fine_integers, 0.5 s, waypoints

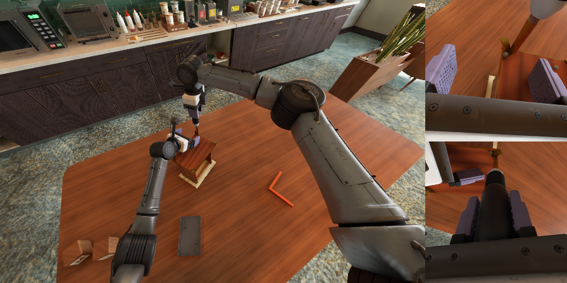R 664 -178 350, 0 1 -100, 73 -68 0, 34. L 666 -125 212, 49 -74 -46, -83 -56 0, 94. Base. Head -27 54. Camera 226 -33 762, 52 -27 -81, -45 -89 0
66414,-17773,34986,-28761,-12529,-81,3445,66591,-12474,21227,20532,-10969,12538,9399,0,0,0,-4714,9416

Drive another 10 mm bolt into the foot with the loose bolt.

66371,-17729,34569,-28804,-12419,-132,0,66529,-12440,21116,20551,-11011,12551,9400,10,0,0,-4729,9409
